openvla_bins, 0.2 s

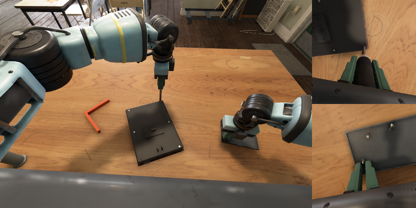R 304 139 563, 0 60 80, 97 18 -14, 9. L 20 -87 552, 0 59 81, 5 -81 59, 31. Base. Head 3 54. Camera 556, 0 -59 -81

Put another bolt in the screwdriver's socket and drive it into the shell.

128 128 128 128 129 127 21 129 130 131 128 128 128 2 128 128 128 128 128
